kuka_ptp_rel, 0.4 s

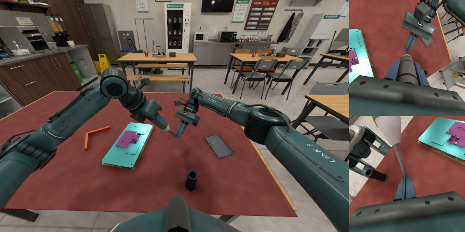R joints 81 6 -91 38 -51 98 -99, 496 -9 119, -57 42 -70, 70 70 -16, 1. L joints 63 35 -48 116 74 -91 37, 451 64 238, 26 -46 -85, -56 -79 25, 36. Torso joints 350. Base. Camera 116 2 531, 79 2 -61, 2 -100 0

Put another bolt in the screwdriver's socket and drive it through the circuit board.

R: PTP_REL {A1 -0.05, A2 -0.02, A3 -0.02, A4 0.06, A5 -0.03, A6 -0.10, A7 0.06}
R: GRIP(0.0)
L: GRIP(0.2)
